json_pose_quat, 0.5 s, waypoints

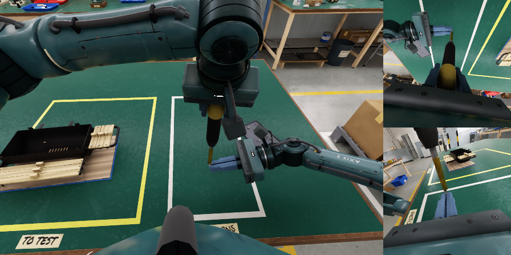R 392 -82 73, 1 97 -26, 100 -1 -1, 2. L 401 -70 266, 42 -8 -90, 18 98 0, 35. Base. Camera 111 -5 513, 70 -4 -71, -6 -100 0
{"right": {"position": [0.392, -0.082, 0.073], "rotation": [0.431, -0.564, -0.557, -0.431], "gripper": 0.002}, "left": {"position": [0.401, -0.070, 0.266], "rotation": [0.219, 0.088, 0.971, -0.020], "gripper": 0.035}, "base": [0.000, 0.000, 0.000]}

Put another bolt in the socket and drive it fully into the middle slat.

{"right": {"position": [0.392, -0.080, 0.075], "gripper": 0.000}, "left": {"position": [0.401, -0.070, 0.267], "gripper": 0.000}}
